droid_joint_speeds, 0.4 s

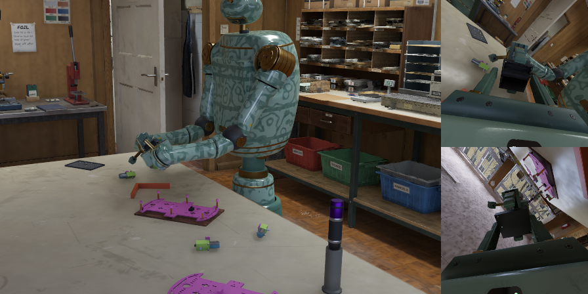R joints 12 -5 1 79 121 -95 -128, 448 -13 149, 20 97 11, -46 19 -87, 62. L joints 29 -9 8 65 118 -131 -17, 453 1 150, -19 -97 -12, -87 12 48, 69. Torso joints 364. Base. Camera 1173 1871 626, -46 -86 -23, -88 47 1

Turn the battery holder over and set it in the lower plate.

[0.00, 0.00, 0.00, 0.00, 0.00, 0.00, 0.00, 0.53, 0.02, 0.01, -0.01, -0.03, 0.02, -0.01, 0.00, 0.60, 0.000, 0.000, 0.000, 0.000]
